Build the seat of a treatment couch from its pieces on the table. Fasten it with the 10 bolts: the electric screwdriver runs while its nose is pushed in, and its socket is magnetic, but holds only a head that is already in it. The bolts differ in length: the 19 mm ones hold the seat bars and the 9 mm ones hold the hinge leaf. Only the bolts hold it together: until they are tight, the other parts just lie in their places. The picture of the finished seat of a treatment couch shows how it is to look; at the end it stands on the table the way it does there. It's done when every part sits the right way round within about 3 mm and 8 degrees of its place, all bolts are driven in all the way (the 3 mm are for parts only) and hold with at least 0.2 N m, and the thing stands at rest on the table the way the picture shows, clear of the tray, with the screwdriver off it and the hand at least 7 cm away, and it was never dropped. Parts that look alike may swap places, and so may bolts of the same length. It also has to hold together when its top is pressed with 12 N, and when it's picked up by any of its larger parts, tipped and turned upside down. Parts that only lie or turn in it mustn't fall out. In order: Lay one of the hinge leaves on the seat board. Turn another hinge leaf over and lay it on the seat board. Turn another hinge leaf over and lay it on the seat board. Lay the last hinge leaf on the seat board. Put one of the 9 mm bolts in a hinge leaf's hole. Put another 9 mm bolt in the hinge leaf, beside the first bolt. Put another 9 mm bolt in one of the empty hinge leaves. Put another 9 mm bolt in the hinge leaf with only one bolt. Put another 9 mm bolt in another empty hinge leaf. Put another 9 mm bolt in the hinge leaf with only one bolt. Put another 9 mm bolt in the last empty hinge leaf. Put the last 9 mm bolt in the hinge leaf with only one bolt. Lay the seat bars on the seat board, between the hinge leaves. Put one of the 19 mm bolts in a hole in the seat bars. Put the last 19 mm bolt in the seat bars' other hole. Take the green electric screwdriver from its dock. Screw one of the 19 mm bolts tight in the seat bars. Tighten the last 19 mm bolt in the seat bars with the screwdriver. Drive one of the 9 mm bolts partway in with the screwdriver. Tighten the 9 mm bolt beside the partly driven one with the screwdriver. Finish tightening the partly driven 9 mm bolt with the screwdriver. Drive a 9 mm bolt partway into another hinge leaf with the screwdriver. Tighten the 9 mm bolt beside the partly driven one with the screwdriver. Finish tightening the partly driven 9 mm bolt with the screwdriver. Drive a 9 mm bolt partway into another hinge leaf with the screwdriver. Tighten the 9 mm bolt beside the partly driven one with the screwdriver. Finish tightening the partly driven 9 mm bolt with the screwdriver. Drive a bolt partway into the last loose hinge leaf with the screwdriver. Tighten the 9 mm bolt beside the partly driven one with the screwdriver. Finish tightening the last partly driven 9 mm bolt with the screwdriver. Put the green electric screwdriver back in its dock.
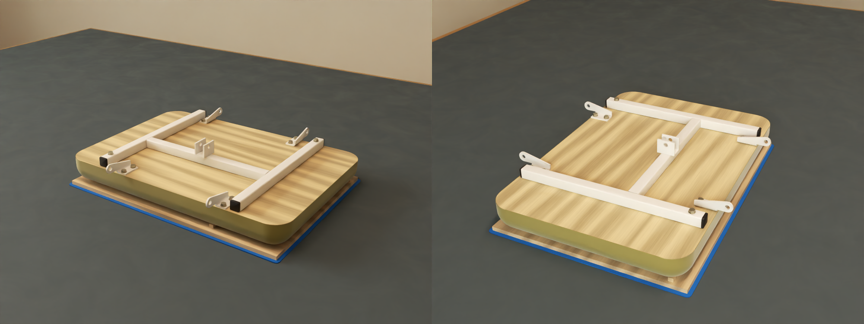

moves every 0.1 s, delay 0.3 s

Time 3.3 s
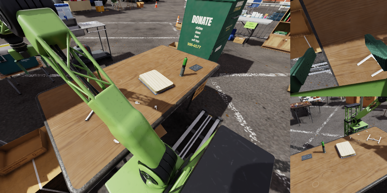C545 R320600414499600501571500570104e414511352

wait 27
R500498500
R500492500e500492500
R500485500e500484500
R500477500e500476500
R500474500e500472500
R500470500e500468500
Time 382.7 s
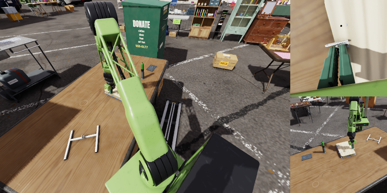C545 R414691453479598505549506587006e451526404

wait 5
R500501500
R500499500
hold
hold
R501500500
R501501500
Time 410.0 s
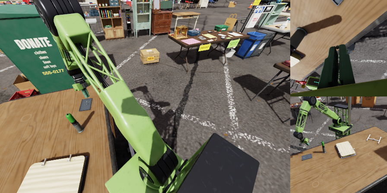C545 R384662408516594470532523592006e427515373

R506475501508486516500
R504482501506490512500
R503488501504494508500
R502494500502496504500
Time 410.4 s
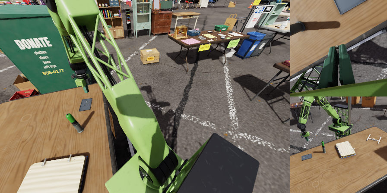C545 R387648408491599488499512599006e444497361

hold
hold
hold
hold
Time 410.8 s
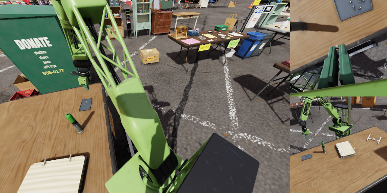C545 R389642409479597493486504599006e451491357

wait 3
B496502505
B488505517
R500499498 B478510531
B469515544
B462519556
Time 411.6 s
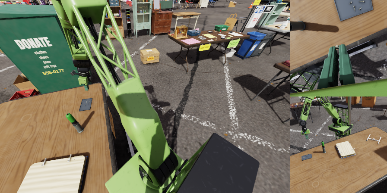C545 R389642408479597493487505599006e451492355

B456524565
B453529571
B451533574
R500500500500500501500 B453536575
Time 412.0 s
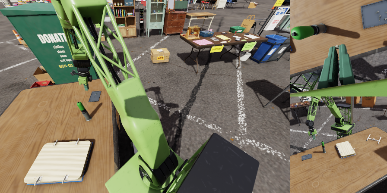C545 R388642408479598493487504599006e450491352

B457537574
B462536569
R501499501 B468534561
B475530551
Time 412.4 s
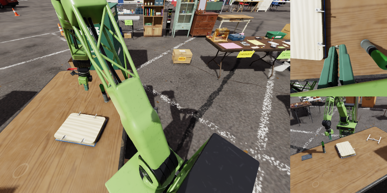C545 R389642408479597493487504599006e449491352

B482524540
B489516526
B495508512
hold
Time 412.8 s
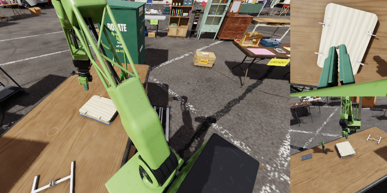C545 R389642409479597493487504599006e452491357

R500500500500500500500
R500500500
hold
hold
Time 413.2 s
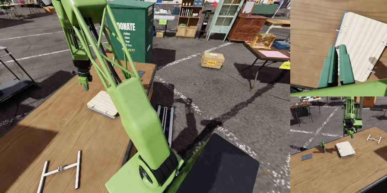C545 R389642408478597493487504599006e452491357

hold
hold
hold
hold
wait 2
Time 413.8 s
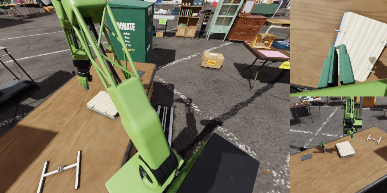C545 R388642408479597493487504599006e451491357

hold
R500502500
R500504500
R500511500
R500520501
R500532502
R501540501
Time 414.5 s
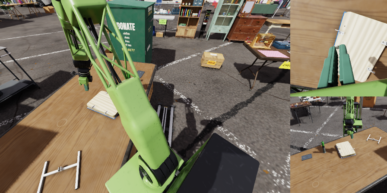C545 R388644408479597493487504599006e450492358

R501546501
R501548501
R501548500
R502545500
